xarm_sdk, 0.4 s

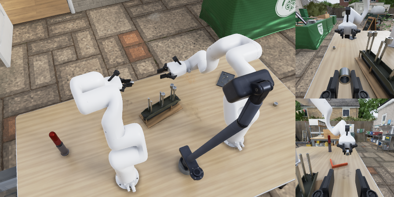R 531 -65 201, 1 100 0, 100 -1 0, 42. L 546 159 186, 0 -96 -27, -100 0 0, 23. Camera -383 346 1256, 57 -19 -80, -35 -94 -2
right.set_servo_cartesian([531.1, -65.1, 201.3, 26.6, -89.8, -116.9])
right.set_gripper_position(401)
left.set_servo_cartesian([546.5, 159.0, 185.9, 179.1, -74.5, -89.3])
left.set_gripper_position(216)

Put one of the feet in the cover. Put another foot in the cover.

right.set_servo_cartesian([531.1, -65.0, 201.3, 23.2, -89.9, -113.5])
left.set_servo_cartesian([534.7, 63.6, 197.3, 177.4, -88.4, -87.0])
left.set_gripper_position(9)
